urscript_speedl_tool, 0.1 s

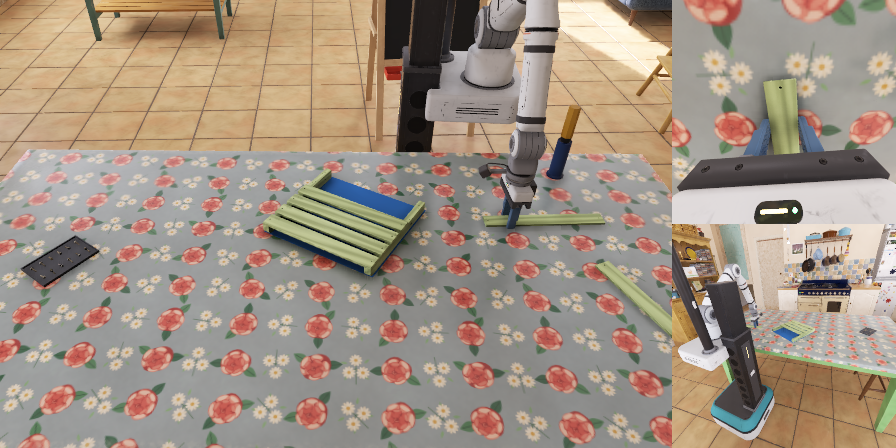R 446 899 1105, 0 100 0, -3 0 100, 39. Base. Camera 1672, 0 64 77, 100 0 0

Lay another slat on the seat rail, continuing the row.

speedl(in_tool([0.055, 0.016, -0.081, 0.00, 0.00, 0.04]), a=5)
rq_move(199)
set_base([0.000, 0.000, 0.00])
